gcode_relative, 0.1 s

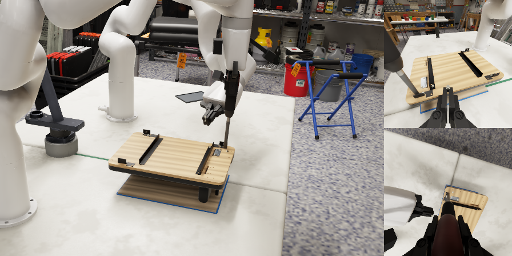R 522 13 290, 1 0 -100, 26 -97 1, 33. L 458 75 162, -24 -88 -41, -96 27 0, 2. Camera 670 -1010 610, -22 89 -40, 96 26 5

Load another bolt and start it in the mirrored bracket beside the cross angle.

T1 G91 G1 X0.0 Y0.0 Z0.0 A0.0 B0.0 C0.0 S0.0
T2 G91 G1 X0.0 Y0.0 Z0.0 A0.0 B0.0 C0.0 S0.0
